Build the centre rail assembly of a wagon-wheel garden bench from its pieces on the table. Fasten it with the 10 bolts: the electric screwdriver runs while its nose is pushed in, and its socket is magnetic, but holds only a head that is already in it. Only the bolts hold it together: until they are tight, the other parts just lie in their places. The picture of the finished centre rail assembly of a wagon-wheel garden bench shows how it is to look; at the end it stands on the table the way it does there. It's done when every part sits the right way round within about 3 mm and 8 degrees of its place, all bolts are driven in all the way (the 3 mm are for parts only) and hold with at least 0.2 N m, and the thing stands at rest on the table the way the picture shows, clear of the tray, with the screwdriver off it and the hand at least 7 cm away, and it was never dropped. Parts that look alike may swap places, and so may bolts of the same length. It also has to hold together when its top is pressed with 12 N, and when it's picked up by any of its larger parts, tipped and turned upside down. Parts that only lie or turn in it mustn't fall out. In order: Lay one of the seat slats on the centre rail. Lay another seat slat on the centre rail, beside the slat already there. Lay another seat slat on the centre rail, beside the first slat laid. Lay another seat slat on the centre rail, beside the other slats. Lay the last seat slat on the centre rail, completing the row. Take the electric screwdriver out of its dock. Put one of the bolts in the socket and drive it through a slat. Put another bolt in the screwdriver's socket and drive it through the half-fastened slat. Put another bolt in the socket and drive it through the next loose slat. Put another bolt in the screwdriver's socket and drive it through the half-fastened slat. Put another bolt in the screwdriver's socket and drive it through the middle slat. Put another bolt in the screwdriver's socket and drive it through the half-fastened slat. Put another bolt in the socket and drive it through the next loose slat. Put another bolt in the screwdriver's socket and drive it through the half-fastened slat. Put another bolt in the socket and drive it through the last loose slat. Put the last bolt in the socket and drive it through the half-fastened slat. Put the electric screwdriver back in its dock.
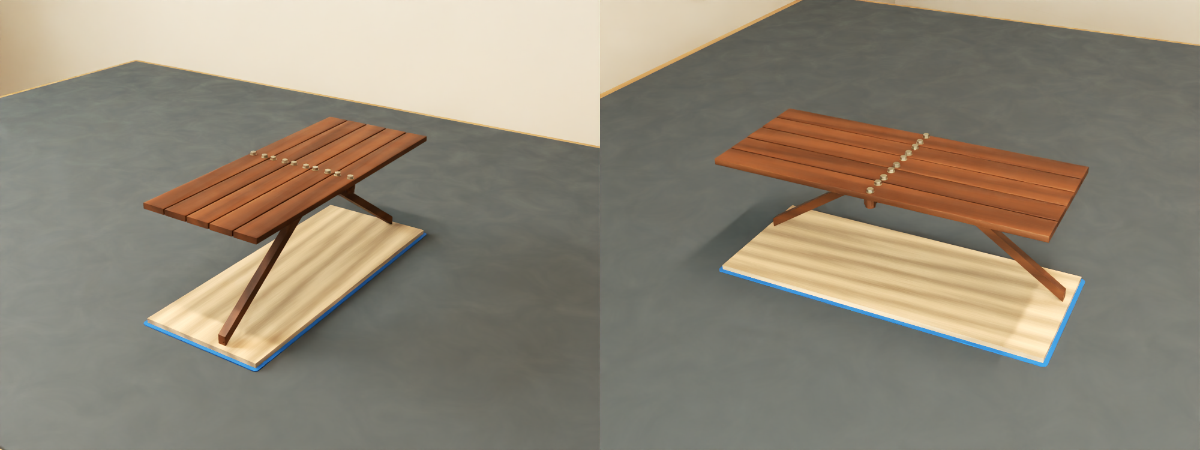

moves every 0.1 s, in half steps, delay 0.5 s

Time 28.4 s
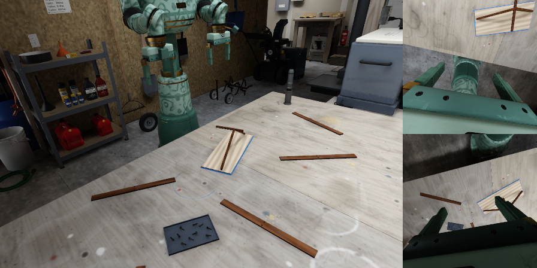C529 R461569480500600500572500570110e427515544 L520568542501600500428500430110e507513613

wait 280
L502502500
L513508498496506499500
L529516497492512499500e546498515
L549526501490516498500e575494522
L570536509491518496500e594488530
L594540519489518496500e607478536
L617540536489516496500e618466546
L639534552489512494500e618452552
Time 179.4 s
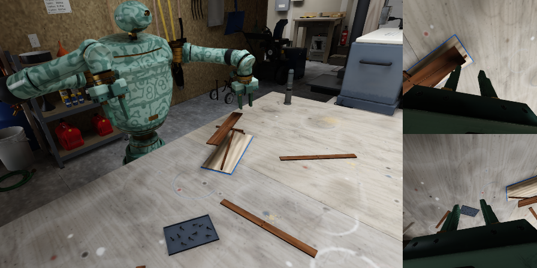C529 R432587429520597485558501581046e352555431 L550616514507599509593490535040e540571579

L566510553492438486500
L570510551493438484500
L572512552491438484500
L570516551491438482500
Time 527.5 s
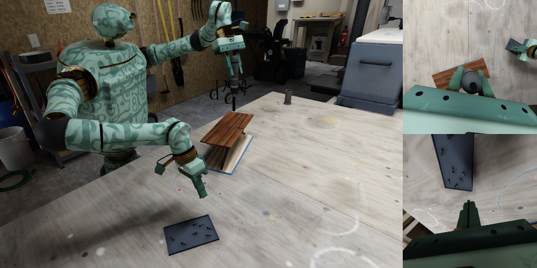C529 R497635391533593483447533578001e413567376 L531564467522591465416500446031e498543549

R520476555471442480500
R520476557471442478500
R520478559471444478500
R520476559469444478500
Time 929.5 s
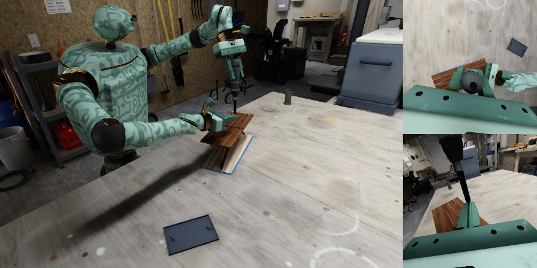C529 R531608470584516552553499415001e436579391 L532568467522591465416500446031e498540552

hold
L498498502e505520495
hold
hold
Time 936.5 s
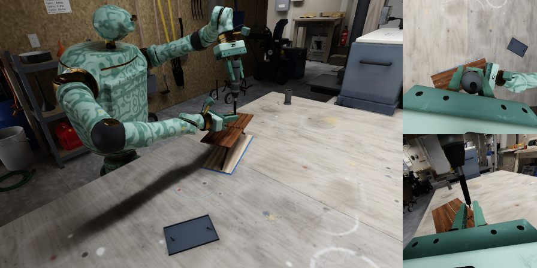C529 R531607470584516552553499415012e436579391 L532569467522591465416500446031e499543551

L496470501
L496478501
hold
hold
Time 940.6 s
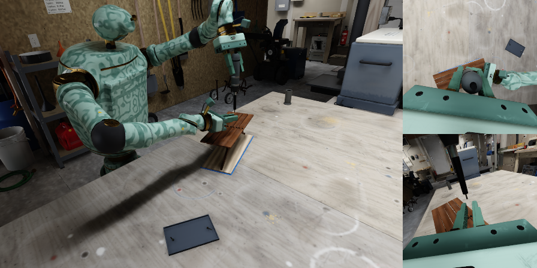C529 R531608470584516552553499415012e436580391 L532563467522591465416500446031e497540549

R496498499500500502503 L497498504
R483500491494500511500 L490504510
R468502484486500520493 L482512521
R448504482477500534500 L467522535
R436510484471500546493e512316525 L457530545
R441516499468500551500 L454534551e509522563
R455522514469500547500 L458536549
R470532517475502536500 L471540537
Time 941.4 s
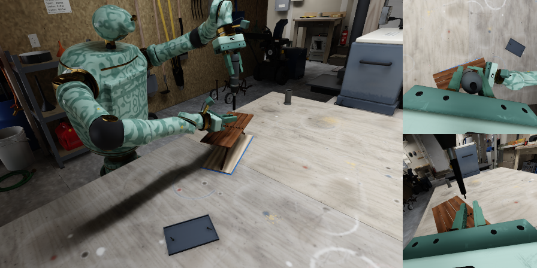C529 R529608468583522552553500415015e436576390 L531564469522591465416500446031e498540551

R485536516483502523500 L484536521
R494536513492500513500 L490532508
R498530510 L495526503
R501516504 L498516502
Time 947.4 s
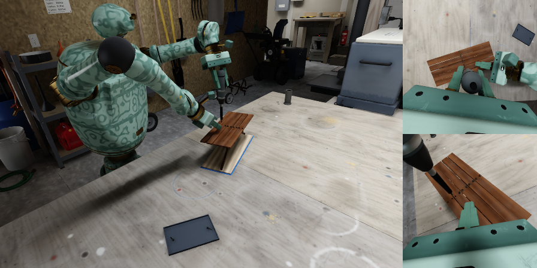C529 R515620471561570538553500415000e446531411 L520580482522591465416500446031e501550570

L498504500
L500502498
L500500500
L497500504
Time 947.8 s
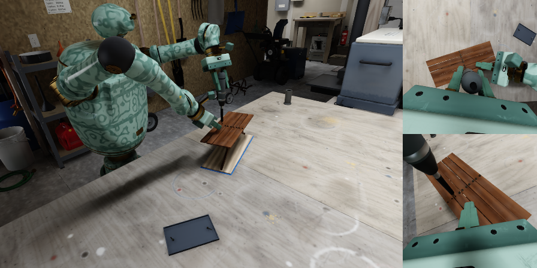C529 R515620471561570538553500415000e446531411 L520583482522591465416499446031e501551570

L495500505
L496500501
L498500498
L500500498
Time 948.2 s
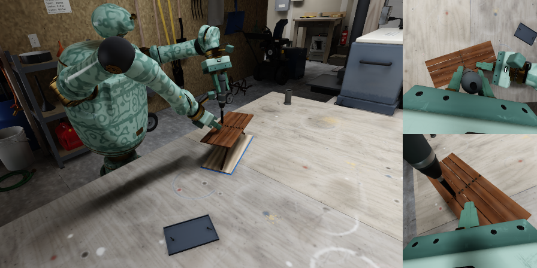C529 R515620471561570538553500415000e446531411 L520584482522591465416500446031e501552570

L502500502
L497500504
L496498501
L498496498
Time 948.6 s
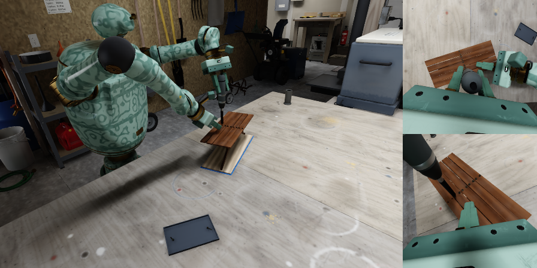C529 R515620471561570538553500415000e446531411 L520585482522591465416500446031e501553571

L501498496
L500498500
L497498504
L495498503
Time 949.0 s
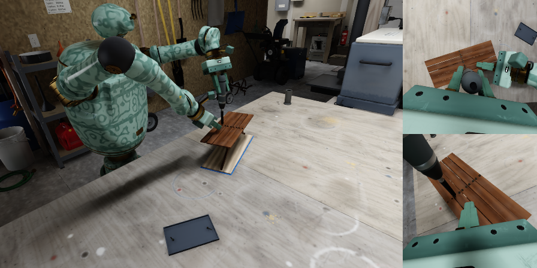C529 R515620471561570538553500415000e446531411 L520585482522591465416499446031e502553571

L498500502
L498500500
L498500500
hold
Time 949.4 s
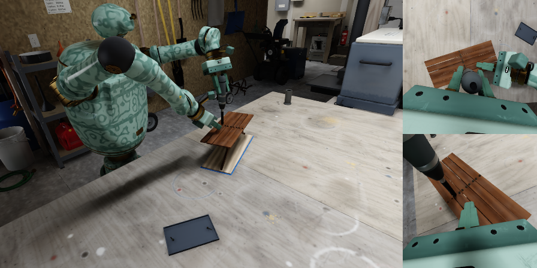C529 R515620470561570538553500415000e446531411 L520586482522591466416500446031e502553570

hold
hold
hold
Le495474507
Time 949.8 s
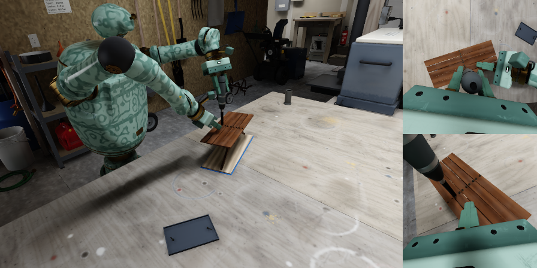C529 R515620471561570538553500415000e446531411 L520586482522591465416500446031e502553571

hold
L498498502500500500500
hold
hold
hold
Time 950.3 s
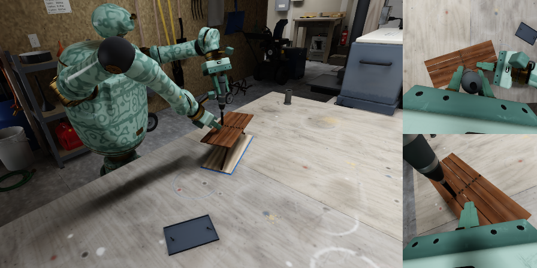C529 R515620471561570538553500415000e446531411 L520586482522591465416500446031e502553570

hold
hold
hold
hold
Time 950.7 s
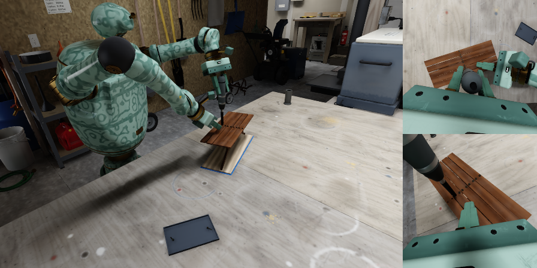C529 R515620470561570538553500415000e446531411 L520586482522591465416500446031e501550571

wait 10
L498500500
L498502500
L500506502
L500506502
L500506500
hold
L498506500
hold
hold
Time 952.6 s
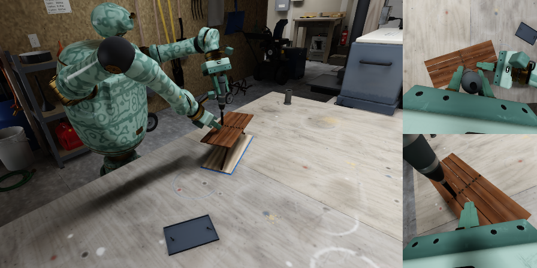C529 R514619471561570538553500415000e446531411 L520586482522591465416500446031e501550571

L500508500
hold
hold
hold
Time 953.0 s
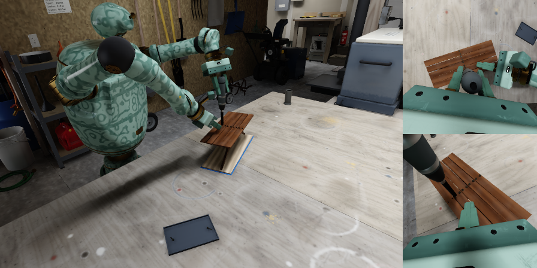C529 R514620471561570538553500415000e446531411 L520587482522591465416500446031e501551571

hold
hold
hold
L498508500
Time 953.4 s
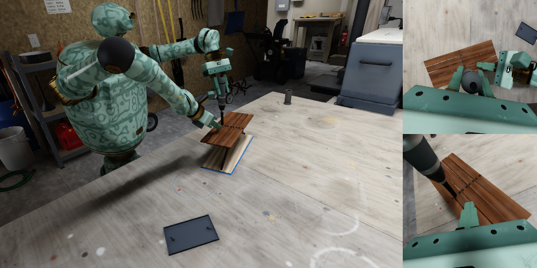C529 R514619471561570538553500415000e446531411 L520587482522591465416500446031e501551571

hold
hold
hold
L500506500
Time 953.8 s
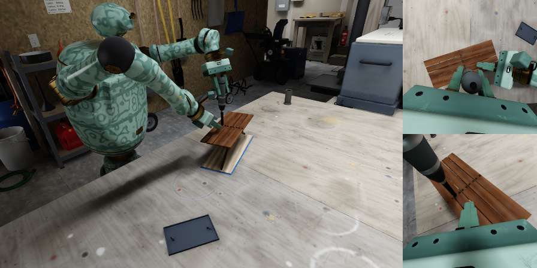C529 R514619471561570538553500415000e446531411 L520587482522591465416500446031e501551571

hold
hold
L500508500
hold
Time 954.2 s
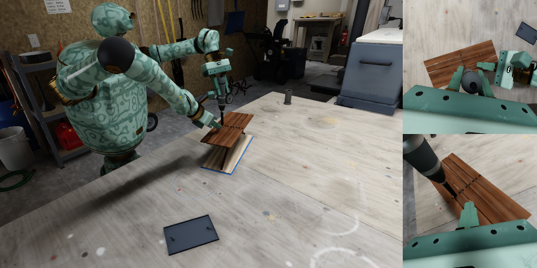C529 R514619471561570538553500415000e446531411 L520587482523591465416500446031e501551571

hold
hold
hold
hold
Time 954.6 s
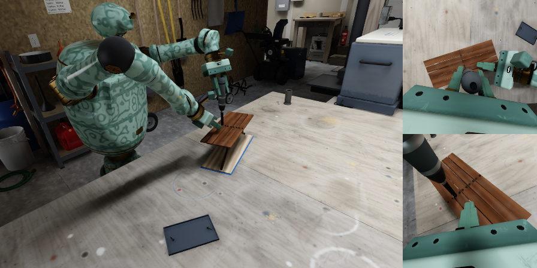C529 R514619471561570538553500415000e446531411 L520587482522591465416500446031e501551571

hold
L498508500
hold
hold
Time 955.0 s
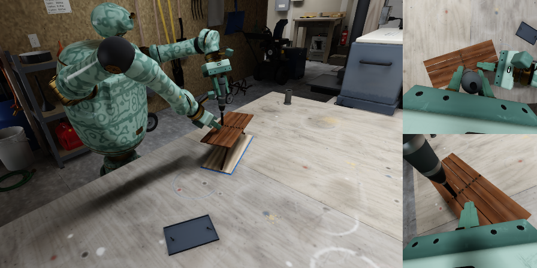C529 R514619471561570538553500415000e446531411 L520588482522591465416500446031e501551571

L500506500
hold
hold
L500508500
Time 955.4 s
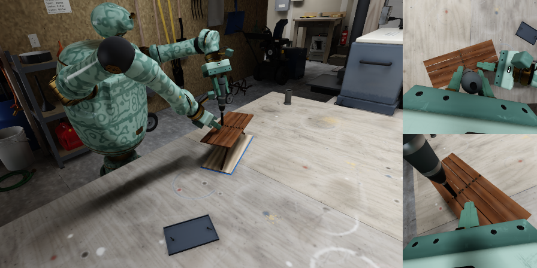C529 R514619471561570538553500415000e446531411 L520588482522591465416500446031e501551571

hold
hold
hold
hold
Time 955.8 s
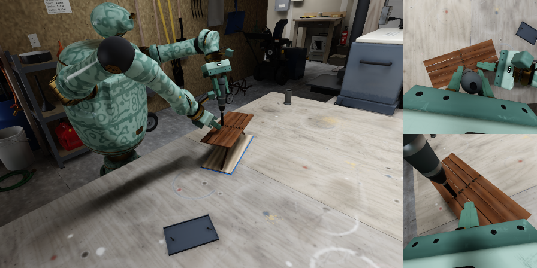C529 R514619471561570538553500415000e446531411 L520588482522591465416500446031e501551571

hold
L498508500
hold
hold
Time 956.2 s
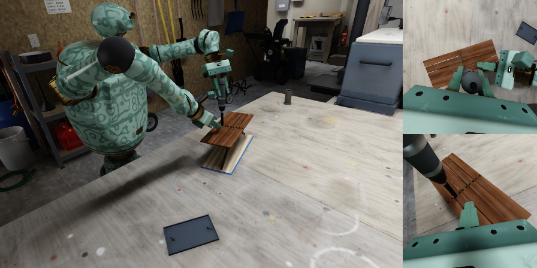C529 R514619471561570538553500415000e446531411 L520588482522591465416500446031e501551571

hold
hold
hold
hold
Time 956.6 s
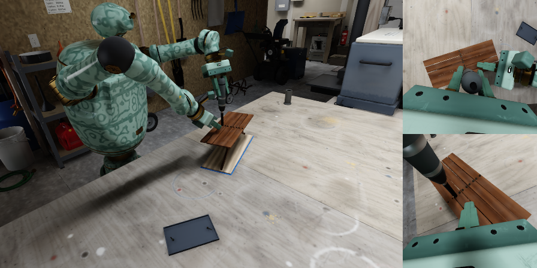C529 R514619471561570538553500415000e446531411 L520588482522591465416500446031e501552572

hold
hold
L500508500
hold
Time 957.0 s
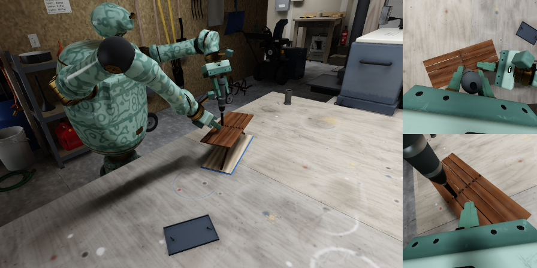C529 R514619471561570538553500415000e446531411 L520588482522591465416500446031e501552572

hold
hold
Le499484504
hold
hold
R500498500
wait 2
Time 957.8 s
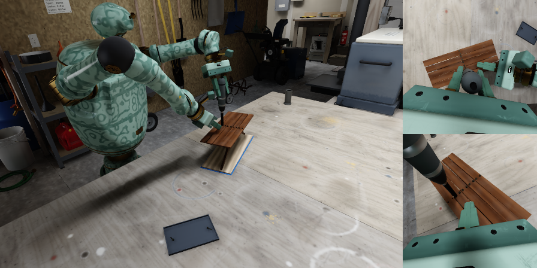C529 R514619471561570538553500415000e446531411 L520588482522591465416500446031e501552572

hold
hold
hold
hold
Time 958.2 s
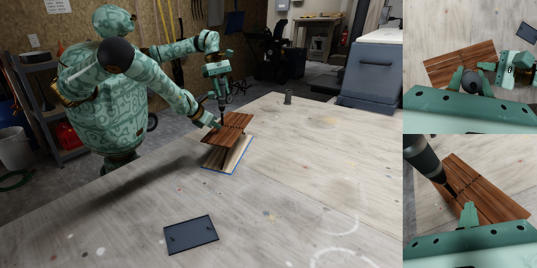C529 R514619471561570538553500415000e446531411 L520588482522591465416500446031e501549572

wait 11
R500502500
R502506498
R502508498
R500508498
R500508500
R500510500
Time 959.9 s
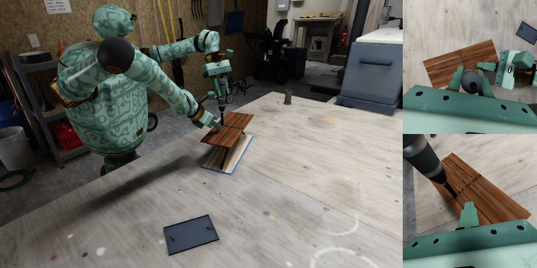C529 R514620471561570538553500415000e446531411 L520588482522591465416500446031e501549572

R500510500
R500508500
R500500500 L500498500500500500500
hold
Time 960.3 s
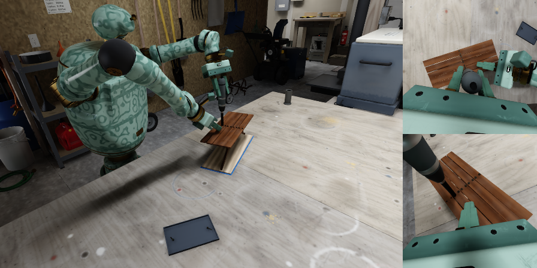C529 R515621470561570538553500415000e447532410 L520588482522591465416500446031e501549572

hold
hold
hold
hold
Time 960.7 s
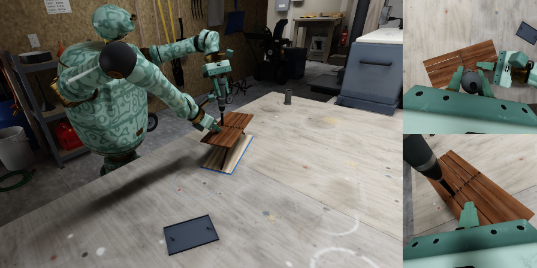C529 R515622470561569538553499415000e447534410 L520588482522591465416500446031e501549572

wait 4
L500500500
L500494500
R498502502 L500488500
R498502502 L498482500
L498468502
L498464502
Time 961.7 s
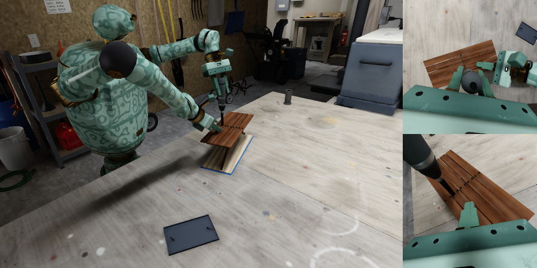C529 R515622470561570538553500415000e447534410 L520588482522591465416500446031e501549572

L500470500
L500486500
hold
hold
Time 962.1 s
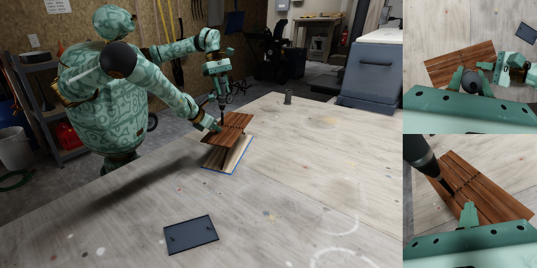C529 R515622470561570538553500415000e447534410 L520586482522591465416500446031e501548572

hold
hold
hold
hold
